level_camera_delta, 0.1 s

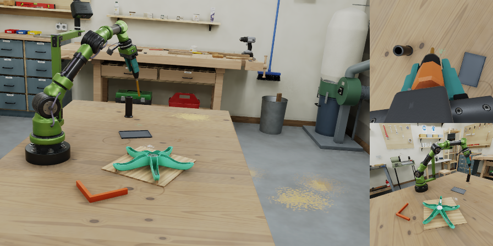R -235 335 1912, 30 92 25, 65 -1 -76, 36. Camera 626, 2 30 95, 100 -7 0

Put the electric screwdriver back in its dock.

R474505538502488499490
